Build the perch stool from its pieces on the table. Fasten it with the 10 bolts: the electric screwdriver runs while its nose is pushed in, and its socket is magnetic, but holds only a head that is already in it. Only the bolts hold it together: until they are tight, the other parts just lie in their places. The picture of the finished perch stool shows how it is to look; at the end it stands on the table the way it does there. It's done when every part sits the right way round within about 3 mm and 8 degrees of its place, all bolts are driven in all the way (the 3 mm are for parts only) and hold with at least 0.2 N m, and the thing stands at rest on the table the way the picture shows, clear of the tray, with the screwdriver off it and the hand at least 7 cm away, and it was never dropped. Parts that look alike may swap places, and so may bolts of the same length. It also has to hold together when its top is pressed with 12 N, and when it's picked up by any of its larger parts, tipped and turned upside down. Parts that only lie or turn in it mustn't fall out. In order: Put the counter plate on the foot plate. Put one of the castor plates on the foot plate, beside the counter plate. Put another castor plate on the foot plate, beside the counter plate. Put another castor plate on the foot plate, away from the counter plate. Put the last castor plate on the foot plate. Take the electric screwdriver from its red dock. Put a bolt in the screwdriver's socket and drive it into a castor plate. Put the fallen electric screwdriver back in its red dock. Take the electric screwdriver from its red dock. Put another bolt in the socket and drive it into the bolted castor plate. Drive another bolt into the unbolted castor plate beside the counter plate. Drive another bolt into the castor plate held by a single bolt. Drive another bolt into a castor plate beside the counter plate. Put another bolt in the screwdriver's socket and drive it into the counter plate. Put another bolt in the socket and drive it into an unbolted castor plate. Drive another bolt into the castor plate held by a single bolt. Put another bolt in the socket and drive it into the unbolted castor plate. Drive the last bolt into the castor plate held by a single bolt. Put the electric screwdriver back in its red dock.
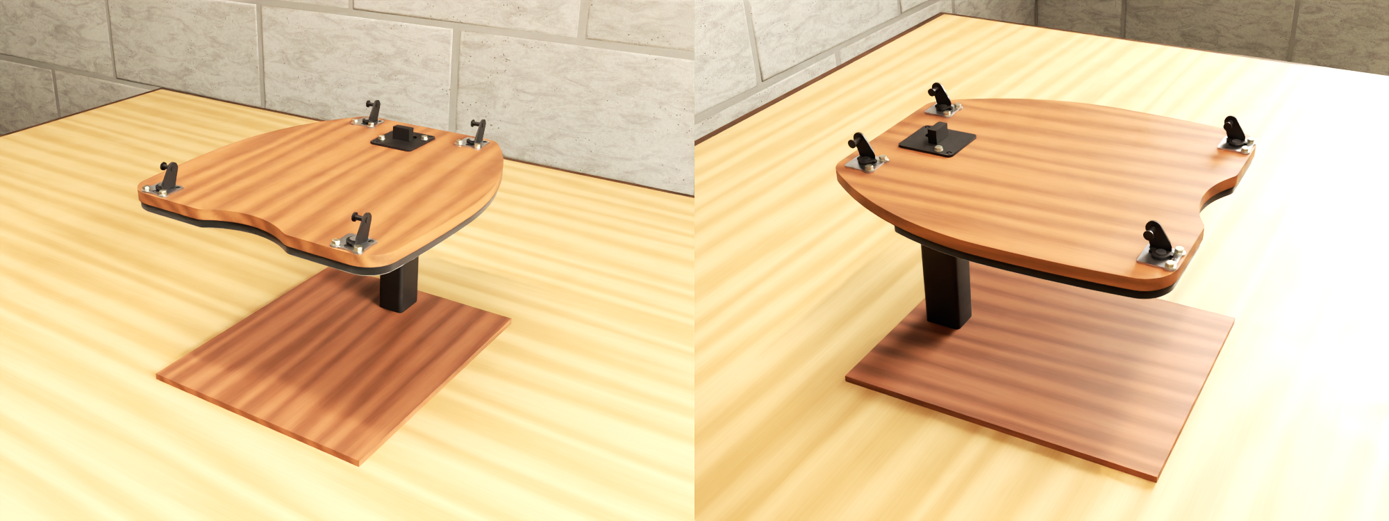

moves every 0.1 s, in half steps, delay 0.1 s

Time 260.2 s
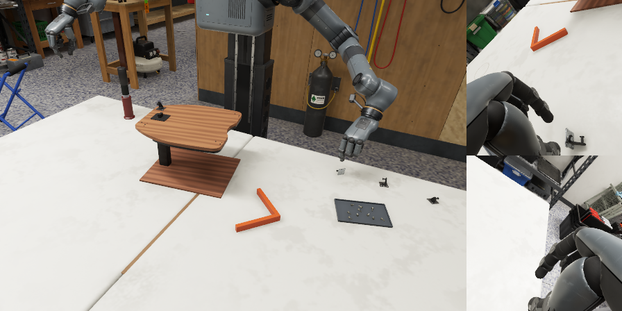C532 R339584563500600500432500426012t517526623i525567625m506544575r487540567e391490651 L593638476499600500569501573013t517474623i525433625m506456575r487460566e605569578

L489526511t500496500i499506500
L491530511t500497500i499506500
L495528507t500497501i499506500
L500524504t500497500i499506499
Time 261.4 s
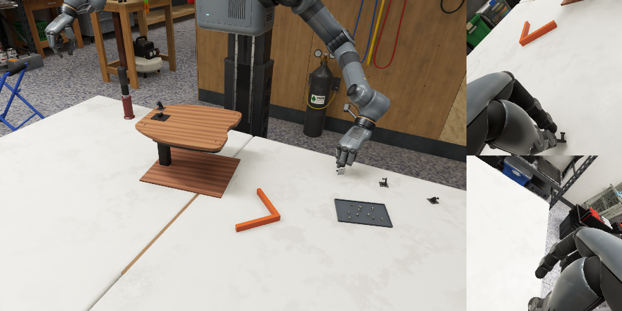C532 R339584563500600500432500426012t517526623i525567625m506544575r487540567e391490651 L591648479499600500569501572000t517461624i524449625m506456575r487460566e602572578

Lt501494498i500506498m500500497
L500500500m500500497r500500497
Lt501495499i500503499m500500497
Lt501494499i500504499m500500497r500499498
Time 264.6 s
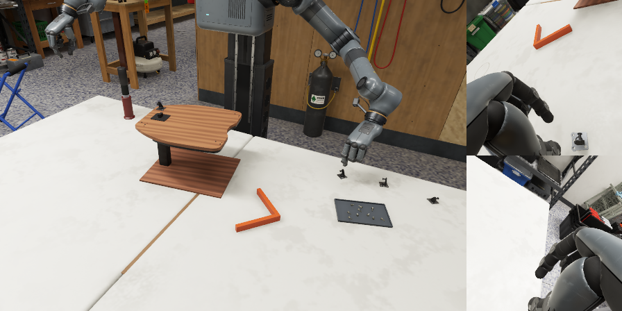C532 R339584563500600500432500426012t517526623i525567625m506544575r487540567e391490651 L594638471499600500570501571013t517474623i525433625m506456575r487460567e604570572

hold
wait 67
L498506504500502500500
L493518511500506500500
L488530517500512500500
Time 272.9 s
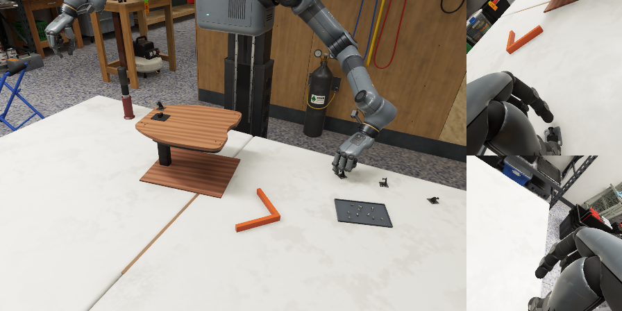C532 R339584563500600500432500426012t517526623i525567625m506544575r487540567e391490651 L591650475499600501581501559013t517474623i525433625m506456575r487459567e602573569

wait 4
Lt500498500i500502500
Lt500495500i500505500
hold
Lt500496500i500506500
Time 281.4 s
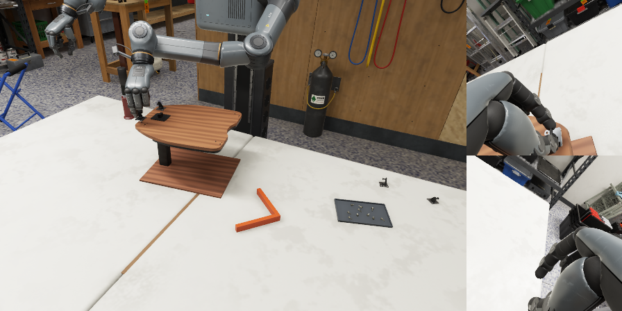C532 R339585563500600500432500426012t517526623i525567625m506544575r487540567e391491651 L427602475501600500499500600000t517466623i524444625m506455565r487458558e516565514

L500504498
L500502498
L500500498
L502500498
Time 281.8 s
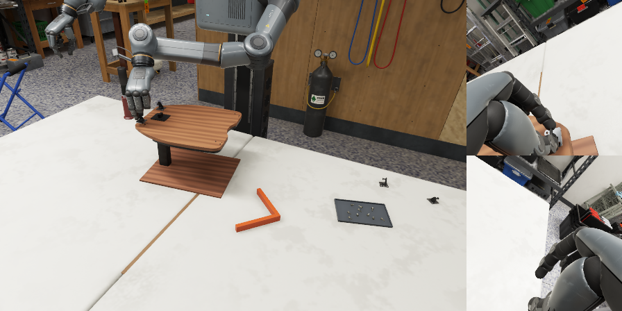C532 R339585563500600500432500426012t517526623i525567625m506544575r487540567e391491651 L428603475501600500500500600000t517466623i524444625m506455565r487458558e516565514

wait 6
L500500500
hold
hold
hold
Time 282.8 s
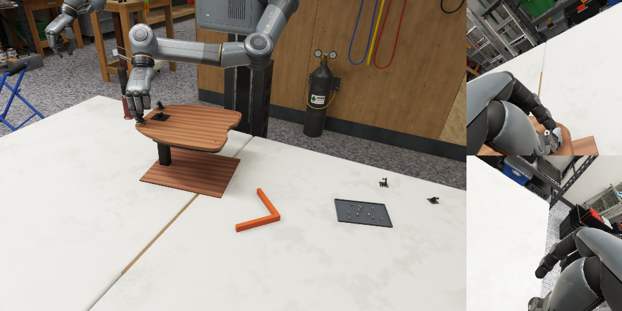C532 R339584563500600500432500426012t517526623i525567625m506544575r487540567e391491651 L428603475501600500499500600000t517466623i524444625m506455565r487458558e516565514

L502502502500498500500t501493498
L504502502
L504502500500498500500
L502504498t502493498
L502504498
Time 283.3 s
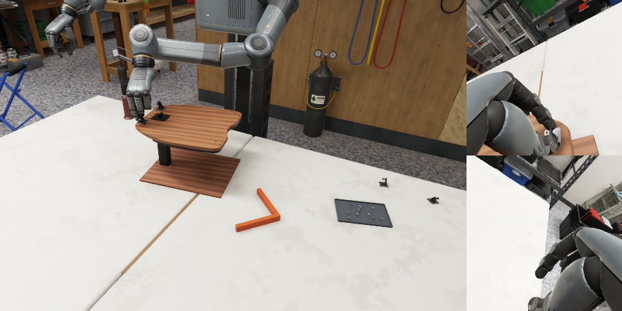C532 R339584563500600500432500426012t517526623i525567625m506544575r487540567e391491651 L428603475501600500498500600000t516466623i524444625m506455565r487458558e517566514

L502504498
L502504498
L502504498
L502504498
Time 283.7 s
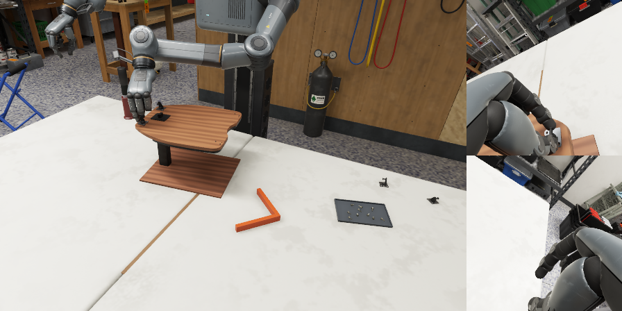C532 R339584563500600500432500426012t517526623i525567625m506544575r487540567e391491651 L428604475501600500498500600000t516466623i524444625m506455565r487458558e517566514

hold
L502504498
hold
L500498500
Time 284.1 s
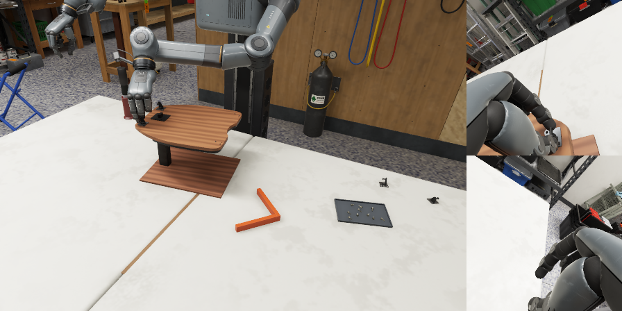C532 R339584563500600500432500426012t517526623i525567625m506544575r487540567e391491651 L429605474501600500498500600000t517467623i524444625m506455565r487458558e517566514

hold
L500500500
hold
hold
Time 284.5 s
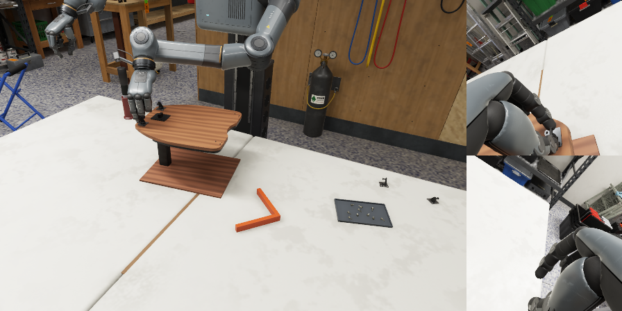C532 R339585563500600500432500426012t517526623i525567625m506544575r487540567e391491651 L429605474501600500498500600000t517467623i524444625m506455565r487458558e517566514

hold
hold
hold
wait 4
L500502498500502500500
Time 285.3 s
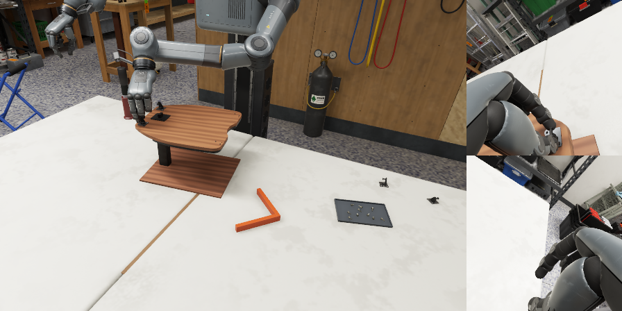C532 R339584563500600500432500426012t517526623i525567625m506544575r487540567e391491651 L429605474501600500498500600000t517467623i524444625m506455565r487458558e517566514

L500502498500500500500
L500502500500494500500
L500502502500490500500
L500502502500488500500
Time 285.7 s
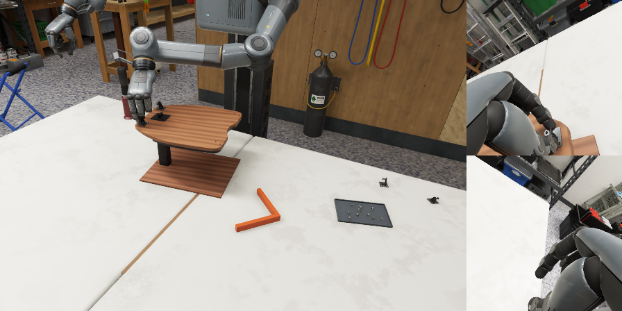C532 R339584563500600500432500426012t517526623i525567625m506544575r487540567e391491651 L429605474501600500496500600000t517467623i524444625m506455565r487458558e516566515

L502502500
L502500500500500500500t503492498
L502500498500510500500
L502502498500518500500
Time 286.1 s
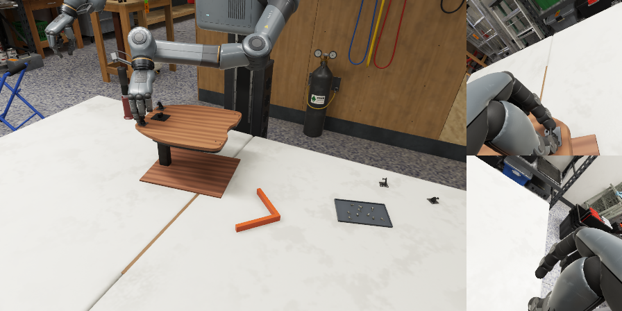C532 R339585563500600500432500426012t517526623i525567625m506544575r487540567e391491651 L429605474501600500493500600000t517467623i524444625m506455565r487458558e516566515

L502502498500510500500
L502500498500496500500
L500500500500492500500t501493498
hold
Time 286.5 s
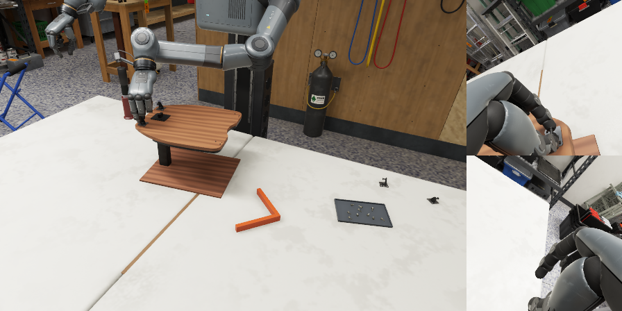C532 R339584563500600500432500426012t517526623i525567625m506544575r487540567e391491651 L429605474501600500497500600000t518466623i524446625m506455565r487458558e517567515

hold
Lt501494499
Le484540546
hold
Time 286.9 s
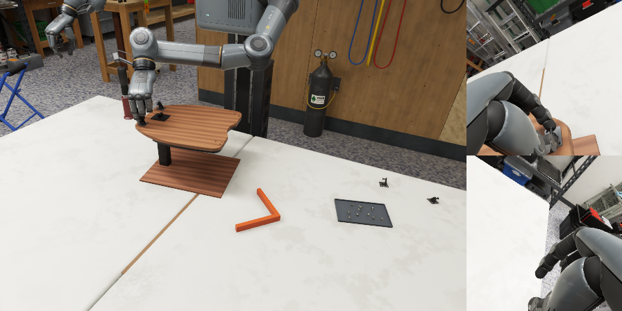C532 R339584563500600500432500426012t517526623i525567625m506544575r487540567e391491651 L429605474501600500496501600000t517466623i524446625m506455565r487458558e515570518

Lt501493498
Lt500498499i500502499
Lt500501500i500499500
Lt500502500i500498500
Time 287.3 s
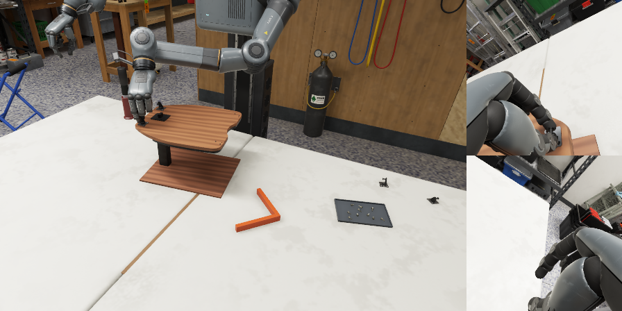C532 R339585563500600500432500426012t517526623i525567625m506544575r487540567e391491651 L429605474501600500496500600000t517465623i524446624m506455565r487458558e515571520

Lt500503500i500497500
Lt500503500i500497500
Lt500504500i500497500
Lt500508500i501490500m500501504r500501504
